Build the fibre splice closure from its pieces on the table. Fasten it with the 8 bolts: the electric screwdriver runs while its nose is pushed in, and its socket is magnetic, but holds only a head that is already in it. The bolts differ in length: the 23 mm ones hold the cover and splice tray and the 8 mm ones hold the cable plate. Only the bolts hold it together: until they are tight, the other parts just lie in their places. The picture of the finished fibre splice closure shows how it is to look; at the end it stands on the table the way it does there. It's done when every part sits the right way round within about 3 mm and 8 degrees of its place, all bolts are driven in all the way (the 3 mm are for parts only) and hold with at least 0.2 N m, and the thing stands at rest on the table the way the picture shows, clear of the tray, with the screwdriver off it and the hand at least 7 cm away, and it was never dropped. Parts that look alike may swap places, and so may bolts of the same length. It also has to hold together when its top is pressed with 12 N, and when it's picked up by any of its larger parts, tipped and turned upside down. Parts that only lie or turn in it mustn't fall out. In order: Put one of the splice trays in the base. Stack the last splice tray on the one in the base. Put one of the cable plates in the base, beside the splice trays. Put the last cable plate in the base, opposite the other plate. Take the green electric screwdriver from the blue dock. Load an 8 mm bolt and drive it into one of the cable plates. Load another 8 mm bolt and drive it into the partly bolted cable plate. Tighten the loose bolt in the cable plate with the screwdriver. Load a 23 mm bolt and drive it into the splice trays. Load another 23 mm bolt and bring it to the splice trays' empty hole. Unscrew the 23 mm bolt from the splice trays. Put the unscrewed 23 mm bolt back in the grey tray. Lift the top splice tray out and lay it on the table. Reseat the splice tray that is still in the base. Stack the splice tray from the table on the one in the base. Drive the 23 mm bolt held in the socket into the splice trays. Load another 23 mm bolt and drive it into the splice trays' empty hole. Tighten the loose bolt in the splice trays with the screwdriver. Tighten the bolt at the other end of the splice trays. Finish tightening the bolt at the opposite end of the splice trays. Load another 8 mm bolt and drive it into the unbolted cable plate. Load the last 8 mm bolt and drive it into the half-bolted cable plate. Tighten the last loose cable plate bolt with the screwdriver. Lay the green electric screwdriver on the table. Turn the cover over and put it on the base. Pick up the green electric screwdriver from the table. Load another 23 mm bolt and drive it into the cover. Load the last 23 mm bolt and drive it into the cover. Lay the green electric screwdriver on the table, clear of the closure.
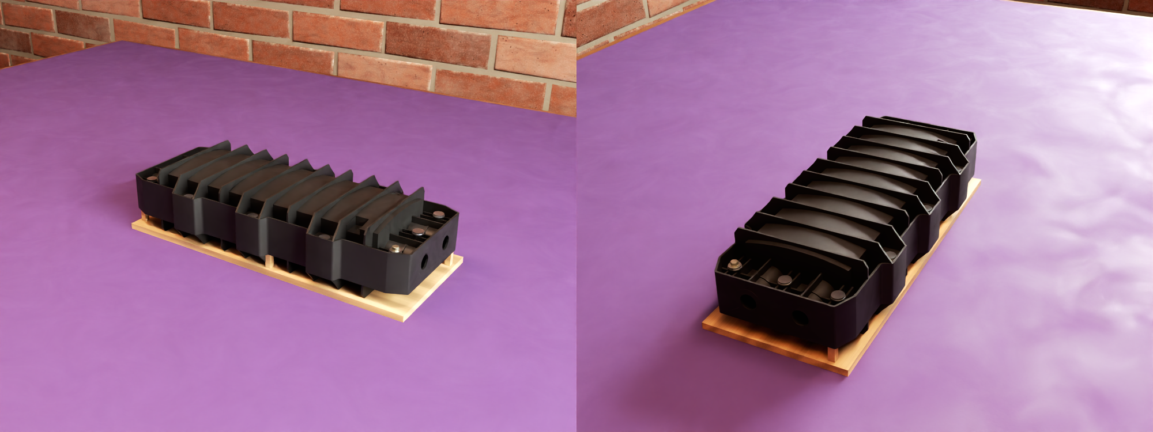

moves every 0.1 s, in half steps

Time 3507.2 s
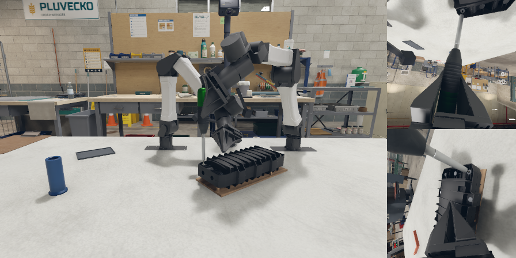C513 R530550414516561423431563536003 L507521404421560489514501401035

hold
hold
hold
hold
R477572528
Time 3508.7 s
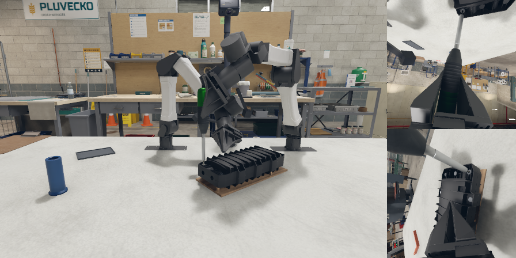C513 R530550414516561423431563536003 L507521404421560489514501401035

hold
hold
hold
hold
hold
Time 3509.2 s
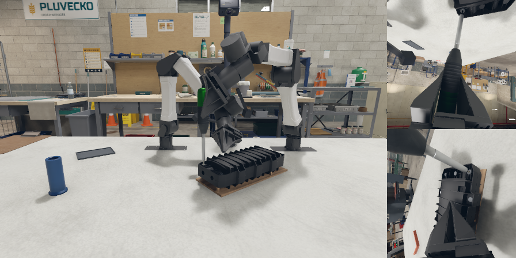C513 R530550414516561423431563536003 L507521404421560489514501401035

hold
hold
hold
hold
hold
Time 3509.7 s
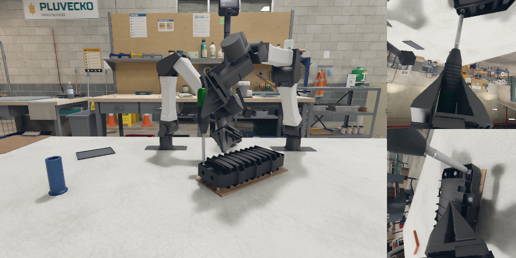C513 R530550414516561423431563536003 L507521404421560489514501401035

hold
hold
hold
hold
hold
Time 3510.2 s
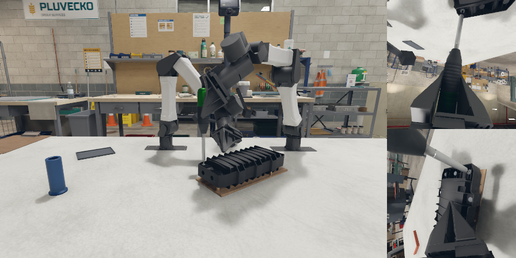C513 R530550414516561423431563536003 L507521404421560489514501401035

hold
hold
hold
hold
hold
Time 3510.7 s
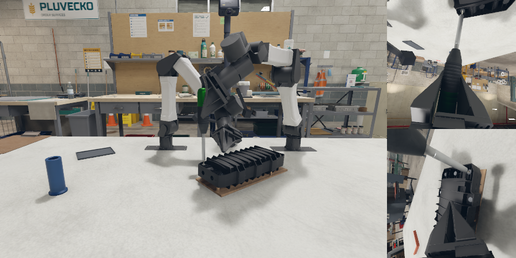C513 R530550414516561423431563536003 L507521404421560489514501401035

hold
hold
hold
hold
hold
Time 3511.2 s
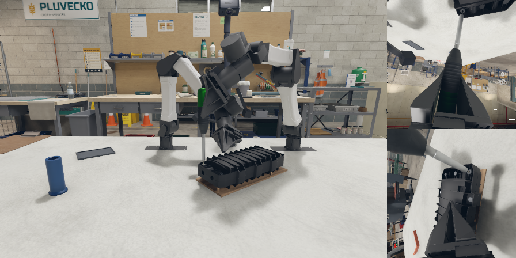C513 R530550414516561423431563536003 L507521404421560489514502401035

hold
hold
hold
hold
hold
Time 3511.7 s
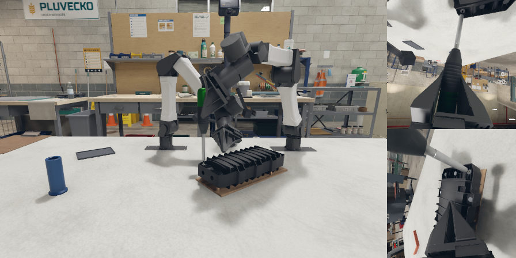C513 R530550414516561423431563536003 L507521404421560489514502401035

hold
hold
L482470492
L484442494488502520500
L488410498483504528500
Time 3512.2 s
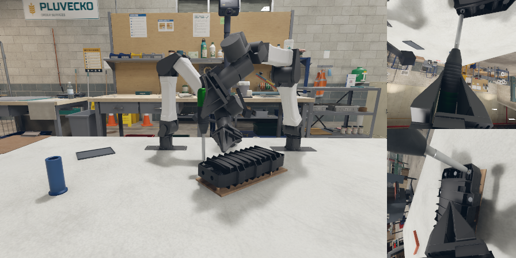C513 R530550414516561423431563536003 L507521404421560489514502401035

L488402496483504530500
L488404496483504532500
L488406496
L490408496
L492408496483504530500
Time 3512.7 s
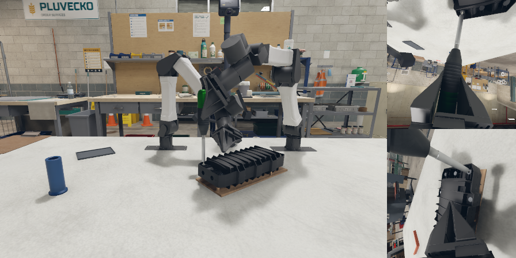C513 R530550414516561423431563536003 L508522403420559489515502401035

L492406496
L492404496
hold
hold
hold
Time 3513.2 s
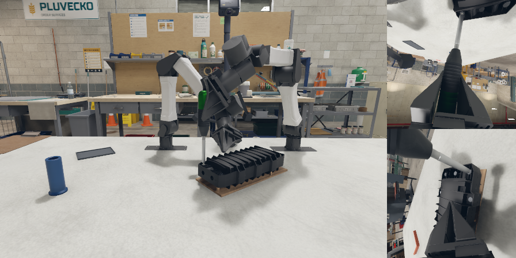C513 R530550414516561423431563536003 L508523403420559490515503401035

hold
hold
hold
hold
hold
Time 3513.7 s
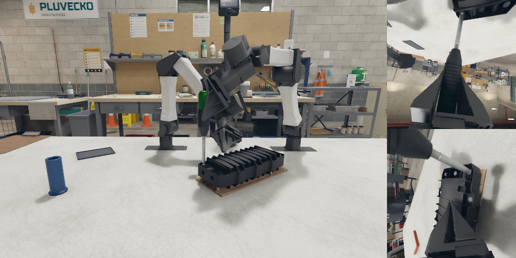C513 R530550414516561423431563536003 L508523403420559490515503401035

hold
hold
hold
hold
hold
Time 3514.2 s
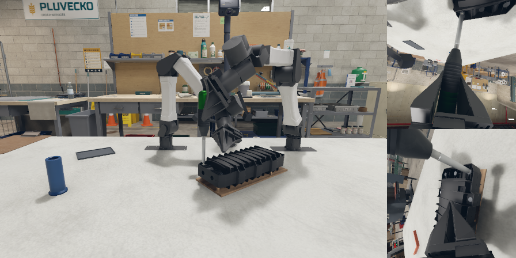C513 R530550414516561423431563536003 L508523403420559490515503401035

hold
hold
hold
hold
hold
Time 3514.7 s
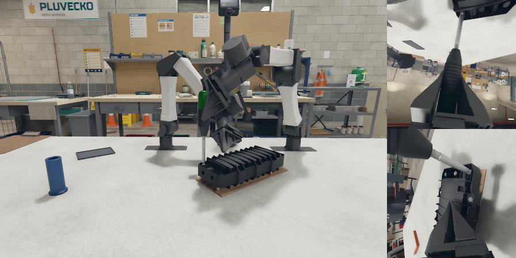C513 R530550414516561423431563536003 L508523403420559490515503401035

hold
hold
hold
hold
hold
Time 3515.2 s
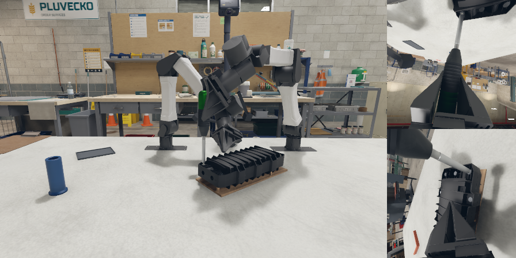C513 R530550414516561423431563536003 L508523403420559490515503401035

hold
hold
hold
hold
hold
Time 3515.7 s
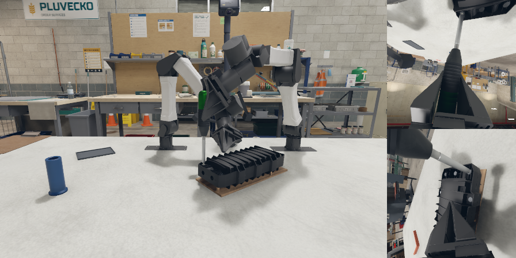C513 R530550414516561423431563536003 L508523403420559490515503401035

hold
hold
hold
hold
hold
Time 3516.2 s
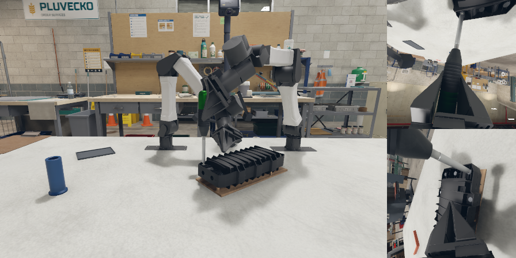C513 R530550414516561423431563536003 L508523403420559490515503401035

hold
hold
hold
hold
hold
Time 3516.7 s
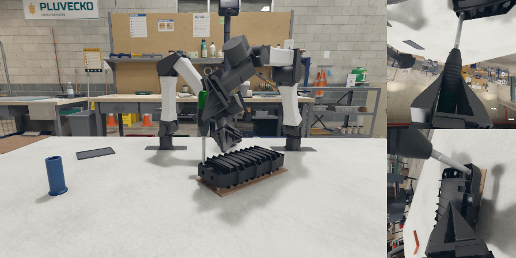C513 R530550414516561423431563536003 L508523403420559490515503401035

hold
hold
hold
hold
hold
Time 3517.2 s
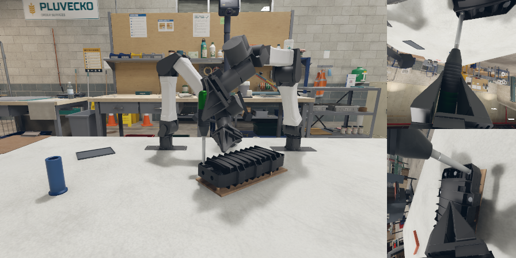C513 R530550414516561423431563536003 L508523403420559490515503401035

hold
hold
hold
hold
hold
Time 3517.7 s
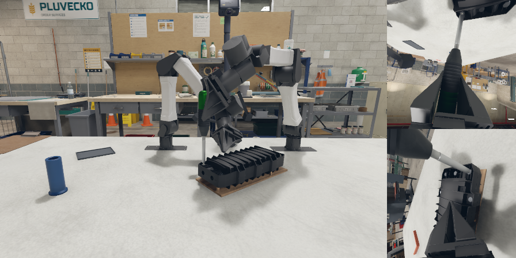C513 R530550414516561423431563536003 L508523403420559490515503401035

hold
hold
hold
hold
hold
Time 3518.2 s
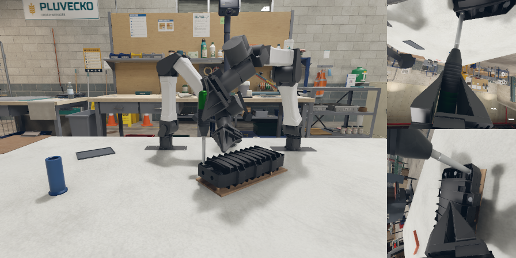C513 R530550414516561423431563536003 L508523403420559490515503401035

hold
hold
hold
hold
hold
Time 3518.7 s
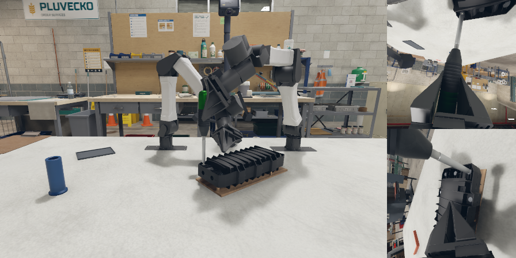C513 R530550414516561423431563536003 L508523403420559490515503401035

hold
hold
hold
hold
hold
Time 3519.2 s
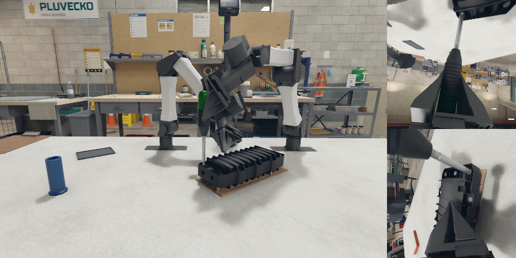C513 R530550414516561423431563536003 L508523403420559490515503401035

hold
hold
hold
hold
hold
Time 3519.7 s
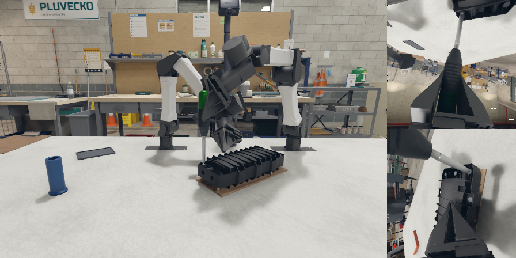C513 R530550414516561423431563536003 L508523403420559490515503401035

hold
hold
hold
hold
hold
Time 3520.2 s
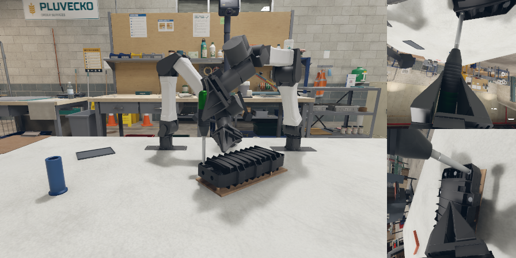C513 R530550414516561423431563536003 L508523403420559490515503401035

hold
hold
hold
L490404498
hold
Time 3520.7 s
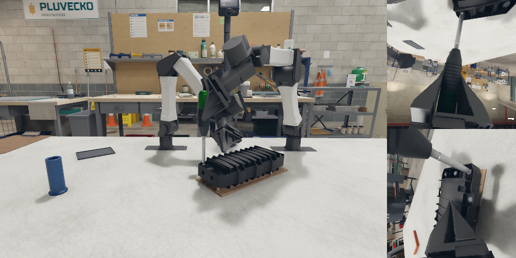C513 R530550414516561423431563536003 L508523403420559490515503401035

hold
hold
hold
hold
hold
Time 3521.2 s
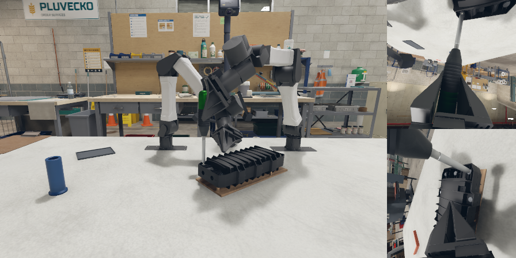C513 R530550414516561423431563536003 L508523403420559490515503401035

hold
hold
hold
hold
hold
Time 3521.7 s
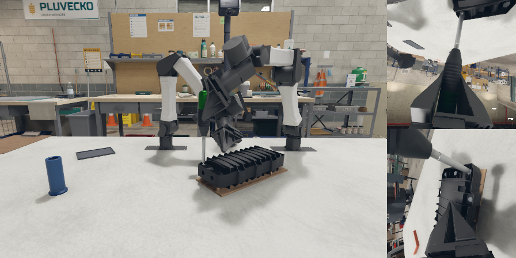C513 R530550414516561423431563536003 L508523403420559490515503401035

hold
hold
hold
hold
hold
